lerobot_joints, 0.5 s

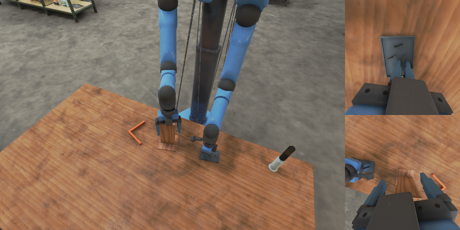R joints -26 36 78 0 -104 -7, 607 38 984, 15 9 -99, 54 -84 1, 94. L joints 3 17 70 0 -87 88, 534 245 776, 2 4 -100, 100 1 2, 13. Torso joints 723. Base. Camera 1073 289 1724, -59 -29 -76, -43 90 -1
{"right_j1.pos": -25.6, "right_j2.pos": 35.6, "right_j3.pos": 77.6, "right_j4.pos": 0.2, "right_j5.pos": -103.6, "right_j6.pos": -7.0, "right_grip.pos": 100, "left_j1.pos": 2.9, "left_j2.pos": 17.1, "left_j3.pos": 70.3, "left_j4.pos": -0.3, "left_j5.pos": -87.5, "left_j6.pos": 87.7, "left_grip.pos": 14, "t1.pos": 723.3, "forward.pos": 0.0, "left.pos": 0.0, "turn_left.pos": 0.0}

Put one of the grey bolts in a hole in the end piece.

{"right_j1.pos": -25.6, "right_j2.pos": 35.6, "right_j3.pos": 77.6, "right_j4.pos": 0.2, "right_j5.pos": -103.6, "right_j6.pos": -7.0, "right_grip.pos": 100, "left_j1.pos": 3.1, "left_j2.pos": 16.7, "left_j3.pos": 72.3, "left_j4.pos": -0.3, "left_j5.pos": -89.2, "left_j6.pos": 87.8, "left_grip.pos": 14, "t1.pos": 723.3, "forward.pos": 0.0, "left.pos": 0.0, "turn_left.pos": 0.0}
